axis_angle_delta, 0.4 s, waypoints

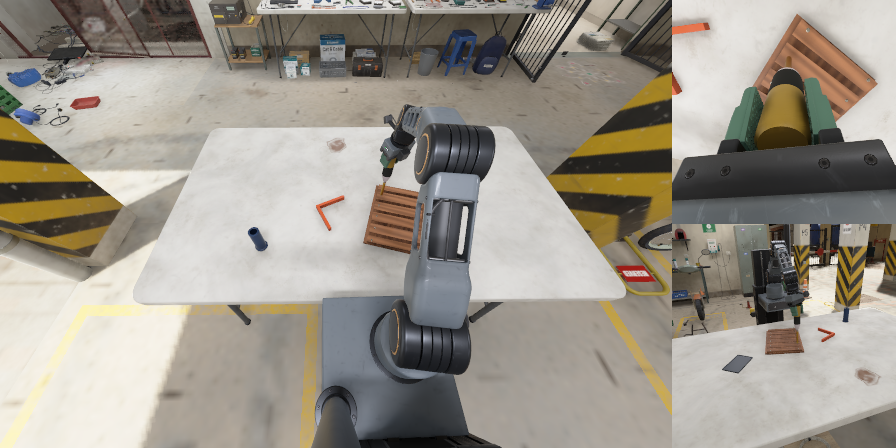R 652 -51 218, 22 12 -97, 47 -88 0, 37. Base. Camera 11 164 773, 55 -2 -83, -3 -100 0

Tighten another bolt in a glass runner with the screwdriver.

position: 0.0 0.1 -0.2; rotation: -0.92 -0.35 0.16 0.2; gripper: 2.8
base: 0.0 0.0 0.0
